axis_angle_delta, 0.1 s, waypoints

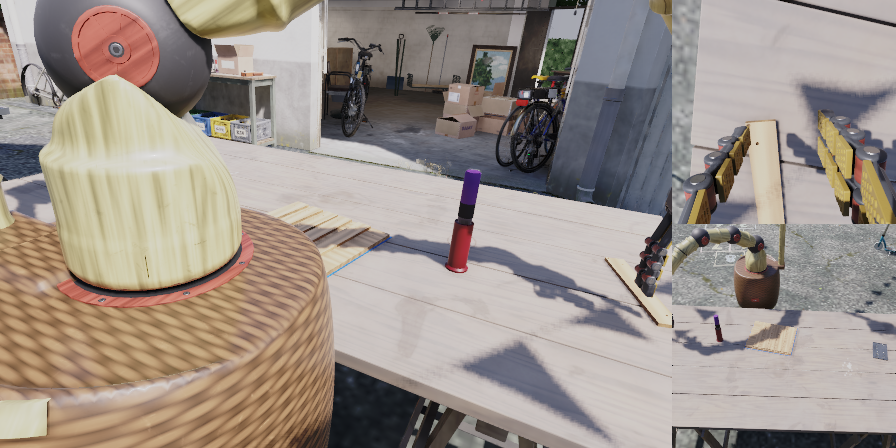R 562 -558 90, 0 1 -100, -24 97 1, 62. Base. Camera -210 -321 437, 82 41 -41, 46 -89 4

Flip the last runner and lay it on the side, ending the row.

position: 0.9 -3.2 0.1; rotation: -0.32 -0.18 0.93 1.6
base: 0.0 -0.1 0.0
